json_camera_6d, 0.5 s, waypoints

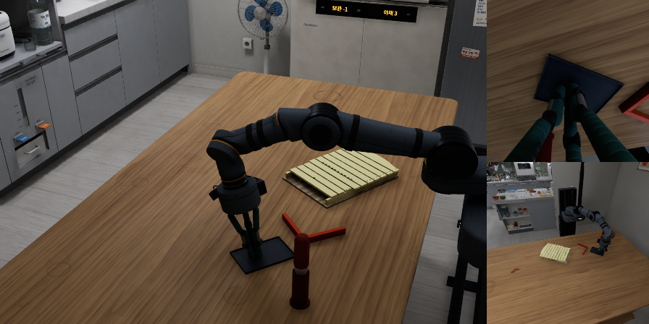R 30 231 1471, 25 90 37, -3 -38 93, 10. Base. Camera 945, -2 -87 -49
{"arm": {"position": [0.030, 0.231, 1.471], "rotation": [-0.969, 0.237, 0.069, -0.026, -0.377, 0.926], "gripper": 0.010}, "base": [0.000, 0.000, 0.000]}

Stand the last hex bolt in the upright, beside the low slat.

{"arm": {"position": [0.055, 0.170, 1.485], "rotation": [-0.978, 0.174, 0.117, 0.040, -0.394, 0.918], "gripper": 0.008}, "base": [0.000, 0.000, 0.000]}
